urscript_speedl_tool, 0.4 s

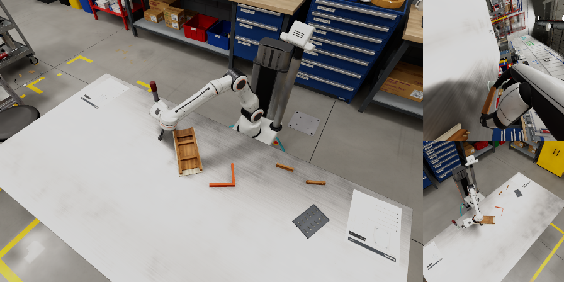R -286 1039 1026, 20 78 60, -84 -18 52, 59, tips 22 11 177, 21 118 178, 9 63 89, -14 61 79, -32 60 72. Base. Camera 1847, 0 78 63, 100 0 0

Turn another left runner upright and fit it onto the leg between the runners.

speedl(in_tool([0.008, 0.001, 0.004, -0.05, -0.38, -0.52]), a=5)
rq_move(174)
set_thumb([0.000, 0.000, 0.000])
set_index([0.000, 0.000, 0.000])
set_middle([0.000, 0.000, 0.000])
set_ring([0.000, 0.000, 0.000])
set_little([0.000, 0.000, 0.000])
set_base([0.000, 0.000, 0.000])
